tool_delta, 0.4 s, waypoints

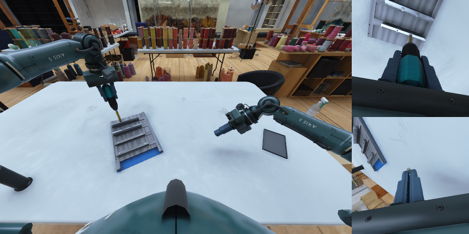R 185 399 339, -72 69 -1, 69 72 6, 2. L -297 289 456, -1 100 1, -84 -1 -54, 34. Base. Head 0 42. Camera 481, 0 67 74, 100 0 0

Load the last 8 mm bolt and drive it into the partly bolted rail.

R518446552523509425498 L500500505501500500467 B500500500
